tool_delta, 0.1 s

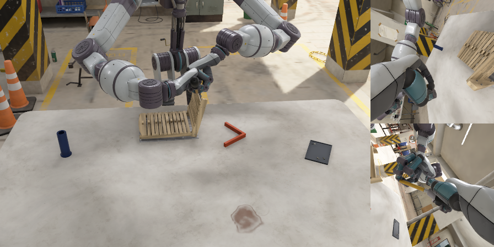R 102 629 1188, 86 51 6, 32 -63 71, 0, tips 86 117 98, 31 58 100, 7 49 87. L 50 694 1299, -6 84 -53, 99 10 4, 0, tips 25 -50 133, 28 -66 136, 9 -56 79. Base. Camera 966, 0 54 84, 100 0 0

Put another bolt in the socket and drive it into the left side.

R502501501501500500500t497501501i500500495m501502494 L495498497500501500500t500495498i501505497m500500500 B500500500
